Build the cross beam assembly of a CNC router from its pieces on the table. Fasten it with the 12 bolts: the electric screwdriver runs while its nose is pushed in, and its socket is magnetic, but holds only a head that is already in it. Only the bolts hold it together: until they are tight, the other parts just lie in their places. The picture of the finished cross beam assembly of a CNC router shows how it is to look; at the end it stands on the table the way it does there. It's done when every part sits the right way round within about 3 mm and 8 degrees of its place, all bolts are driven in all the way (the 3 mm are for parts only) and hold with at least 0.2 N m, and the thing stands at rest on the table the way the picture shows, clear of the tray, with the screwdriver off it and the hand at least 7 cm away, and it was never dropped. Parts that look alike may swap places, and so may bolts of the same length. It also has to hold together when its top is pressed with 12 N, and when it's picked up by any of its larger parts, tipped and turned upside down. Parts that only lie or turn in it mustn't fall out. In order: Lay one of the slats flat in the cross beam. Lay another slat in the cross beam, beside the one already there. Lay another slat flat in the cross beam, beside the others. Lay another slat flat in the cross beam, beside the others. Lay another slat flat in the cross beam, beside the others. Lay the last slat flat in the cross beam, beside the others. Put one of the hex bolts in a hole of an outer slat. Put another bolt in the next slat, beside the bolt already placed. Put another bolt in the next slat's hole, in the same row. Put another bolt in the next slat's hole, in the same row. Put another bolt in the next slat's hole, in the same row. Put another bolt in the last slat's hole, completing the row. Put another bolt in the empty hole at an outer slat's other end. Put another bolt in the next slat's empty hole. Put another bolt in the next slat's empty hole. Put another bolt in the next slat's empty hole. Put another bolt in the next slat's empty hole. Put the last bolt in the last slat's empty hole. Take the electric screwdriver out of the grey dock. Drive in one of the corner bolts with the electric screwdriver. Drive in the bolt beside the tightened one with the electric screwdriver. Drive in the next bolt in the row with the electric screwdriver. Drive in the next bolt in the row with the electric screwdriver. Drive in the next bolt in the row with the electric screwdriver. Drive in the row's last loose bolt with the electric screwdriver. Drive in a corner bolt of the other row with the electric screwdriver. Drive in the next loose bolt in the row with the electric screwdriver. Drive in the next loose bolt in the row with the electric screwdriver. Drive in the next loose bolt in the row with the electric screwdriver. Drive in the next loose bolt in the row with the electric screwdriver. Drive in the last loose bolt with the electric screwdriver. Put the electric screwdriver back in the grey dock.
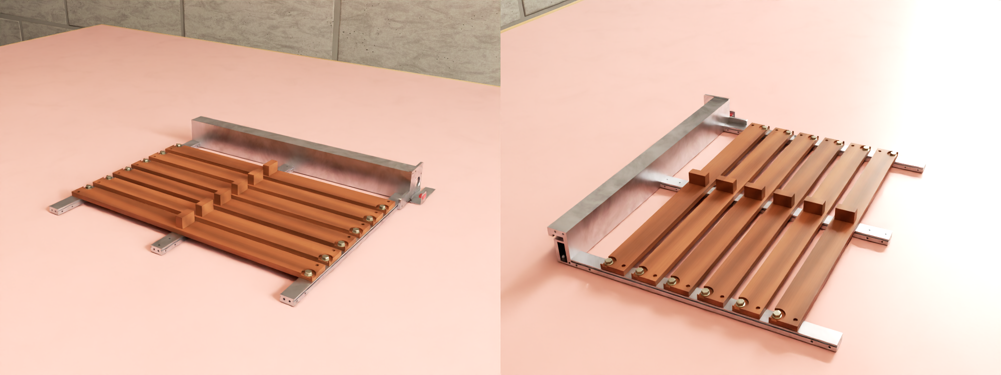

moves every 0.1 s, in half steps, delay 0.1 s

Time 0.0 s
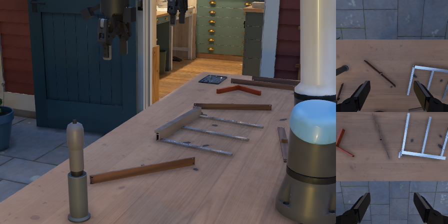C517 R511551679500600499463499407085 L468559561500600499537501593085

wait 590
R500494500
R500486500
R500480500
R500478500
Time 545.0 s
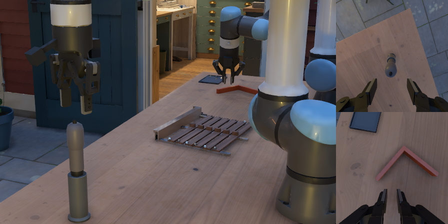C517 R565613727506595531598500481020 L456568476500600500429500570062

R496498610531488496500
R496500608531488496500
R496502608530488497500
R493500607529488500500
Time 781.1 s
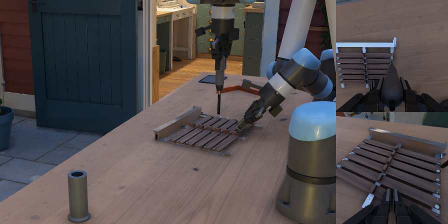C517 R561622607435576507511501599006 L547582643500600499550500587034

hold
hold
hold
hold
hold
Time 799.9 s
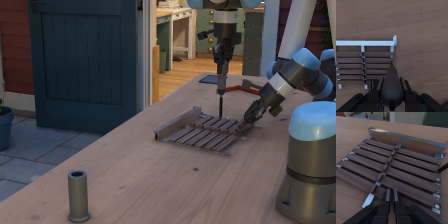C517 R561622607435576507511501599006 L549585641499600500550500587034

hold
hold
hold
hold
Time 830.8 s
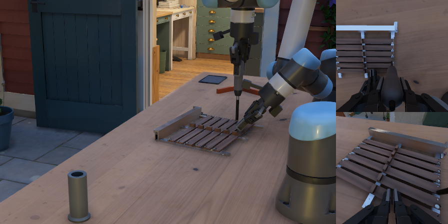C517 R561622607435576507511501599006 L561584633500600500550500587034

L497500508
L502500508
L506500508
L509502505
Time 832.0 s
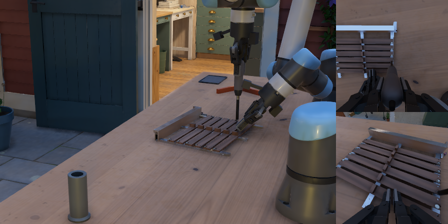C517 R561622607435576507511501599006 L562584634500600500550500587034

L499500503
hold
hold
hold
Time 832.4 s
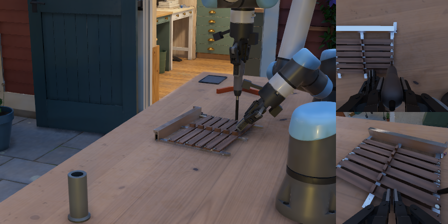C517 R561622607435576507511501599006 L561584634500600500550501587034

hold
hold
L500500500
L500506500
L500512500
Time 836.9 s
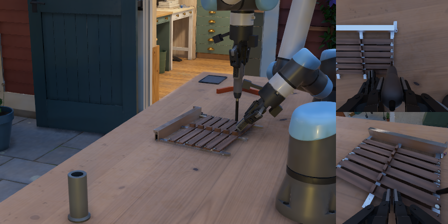C517 R561622607435576507511501599006 L561586634500600499550501587034

hold
hold
hold
hold
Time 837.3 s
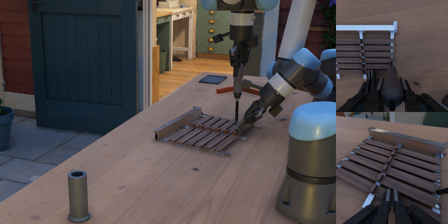C517 R561622607435576507511501599006 L561586634500600499550501587034

hold
hold
hold
hold
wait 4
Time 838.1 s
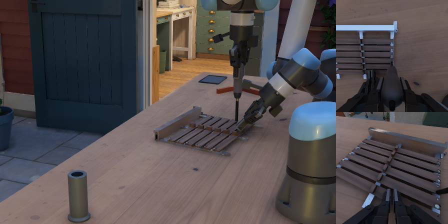C517 R561622607435576507511501599006 L561586634500600499550501587034

hold
hold
hold
hold
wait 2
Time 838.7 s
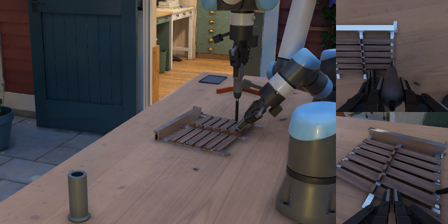C517 R561622607435576507511501599006 L561586634500600499550501587034

hold
hold
hold
hold
hold
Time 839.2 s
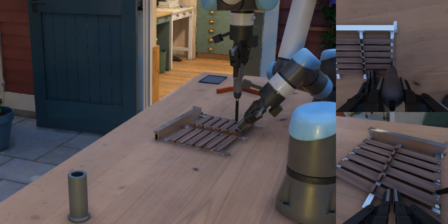C517 R561622607435576507511501599006 L561586634500600499550501587034

hold
hold
hold
hold
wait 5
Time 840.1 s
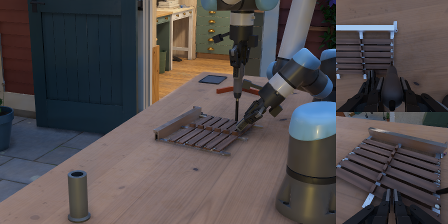C517 R561622607435576507511501599006 L561586634500600499550501587034

hold
hold
hold
hold
hold
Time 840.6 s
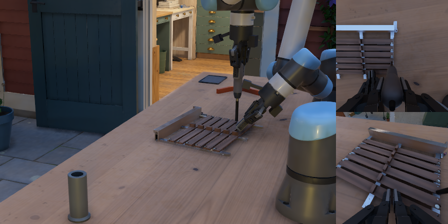C517 R561622607435576507511501599006 L561586634500600499550501587034

hold
hold
hold
hold
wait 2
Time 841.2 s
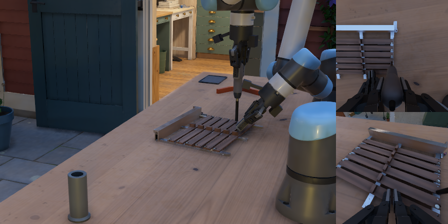C517 R561622607435576507511501599006 L561586634500600499550501587034

hold
hold
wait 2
L501508497
L501502497
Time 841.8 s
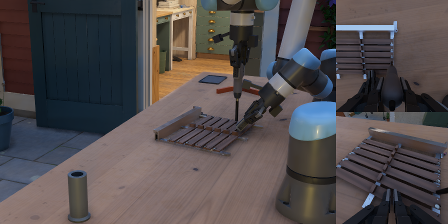C517 R561622607435576507511501599006 L561586634500600499550501587034

L501494497
L500482500
L500472500
L500466500
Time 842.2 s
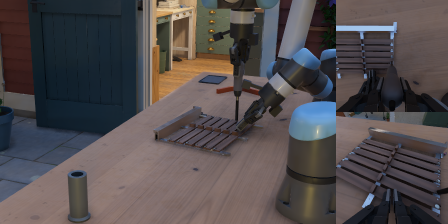C517 R561622607435576507511501599006 L561582634500600500550500587034

L500472500
L500482500
L501488502
hold
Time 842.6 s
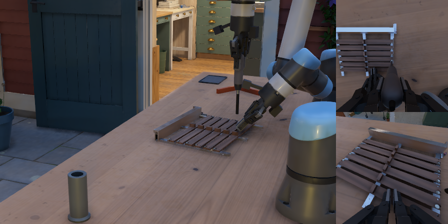C517 R561622607435576507511501599006 L561578634500600500550500587034

hold
hold
hold
hold
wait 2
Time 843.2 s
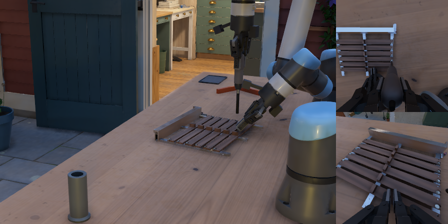C517 R561622607435576507511501599006 L562578634500600499550500587034

hold
hold
hold
hold
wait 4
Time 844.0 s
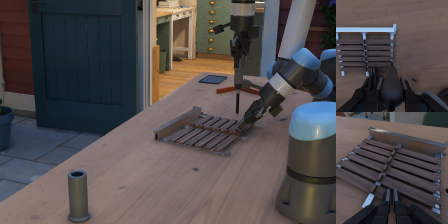C517 R561622607435576507511501599006 L562578634500600499550500587034

hold
hold
hold
hold
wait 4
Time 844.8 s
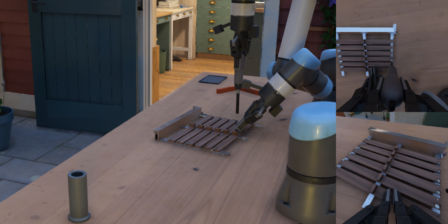C517 R561622607435576507511501599006 L562578634500600499550500587034

hold
hold
hold
hold
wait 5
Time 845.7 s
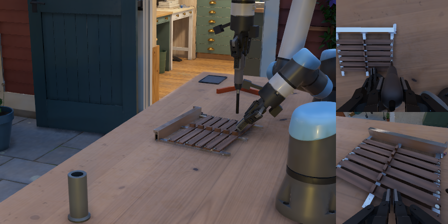C517 R561622607435576507511501599006 L562578634500600499550500587034

hold
hold
hold
hold
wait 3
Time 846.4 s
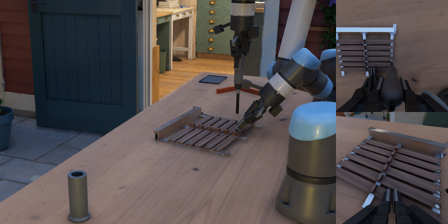C517 R561622607435576507511501599006 L562578634500600499550500587034

hold
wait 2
L500494500
L500486500
L500478500
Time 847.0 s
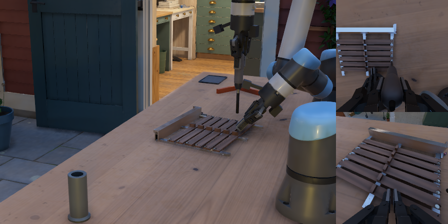C517 R561622607435576507511501599006 L562578634500600499550500587034

L498474501
L491468491
L482458475
R498500501 L467458454
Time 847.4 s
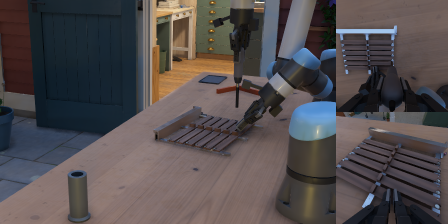C517 R561622607435576507511501599006 L560572633500600500550500587034

R498494501 L452468432
R500484500 L442480419
R503476501 L438490416
R498470505499508498500 L438494414
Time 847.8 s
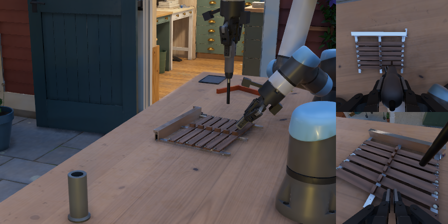C517 R561620607436576507511501599006 L550566618500600500550500587034

R492464511500518496500 L438496414
R489468514497534488500 L438498416
R490480516493548477500 L440500420
R492488515488556470500 L446500428
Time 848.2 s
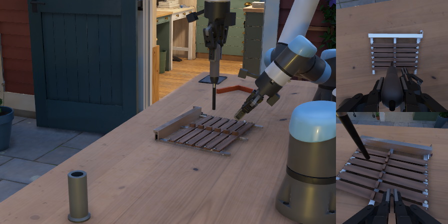C517 R559614610443580516530502595006 L536565600501600500550500587034

R493490514484556466500 L453498438
R494492511479554466500 L463496449
R494492510476554467500 L470496459
R494494511472554469500 L477496471499500503500
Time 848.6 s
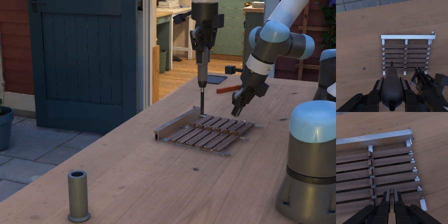C517 R557612613476595522570501571006 L526565586500600500550500587034

R494494511469554472500 L487498482
R492498511474558483500 L494498492
R490498511485562492500
R490498511494564496500 L500498500
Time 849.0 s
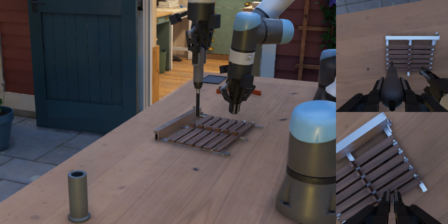C517 R556611615495599510592501540006 L524565583499600499550501587034

R490498511497566499500
R488500512500568500500
R488500512500568500500
R488498512500566500500
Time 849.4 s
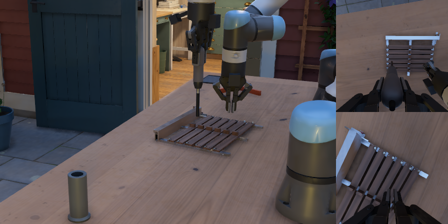C517 R553610617501600510600500490006 L524565583499600499550501587034

R489498514500566500500
R490498511500566500500
R492498511500566500500
R490498511500566500500
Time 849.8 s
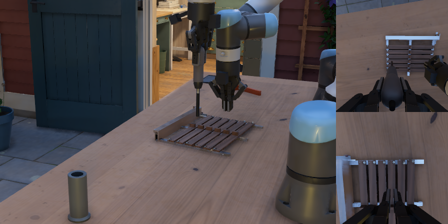C517 R551610620506600508583500444006 L524565583499600499550501587034

R489500514500568500500
R488500512500566500500
R488500512500566500500
R488500512499566498500
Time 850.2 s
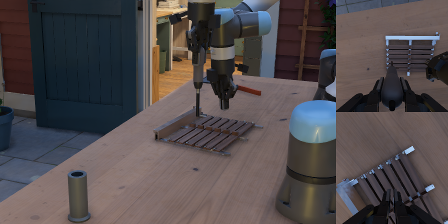C517 R549610622509600504545500411006 L524565583499600499550501587034

R490502511499566498500
R490502511501564488500
R492502511501560473500
R492502511496554462500
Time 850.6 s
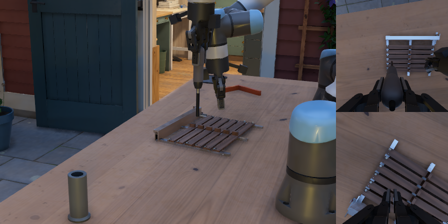C517 R546610625517599499497499400006 L524565583499600499550501587034

R492504511492552460500
R489504510488554461500
R489502510485554463500
R489504510480554467500
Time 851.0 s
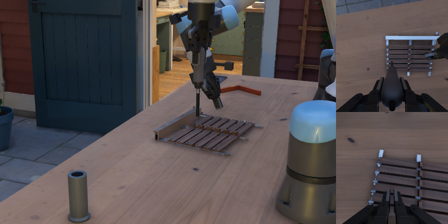C517 R544611627540590481457499410006 L524565583499600499550501587034

R489508510480554472500
R487514510483550479500
R487520510488542488500
R491530509494526496500
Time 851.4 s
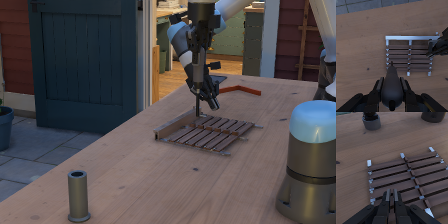C517 R542613629543578454427500432006 L524565583499600499550501587034

R494538507497510499500
R497534504
R498522501
R498510501
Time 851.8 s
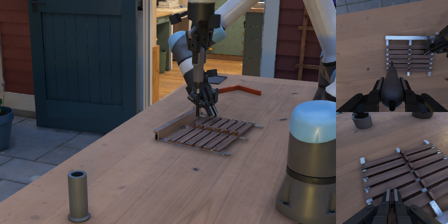C517 R540620630540576449421500438006 L524565583499600499550501587034

hold
R500500500
hold
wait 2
L504500505
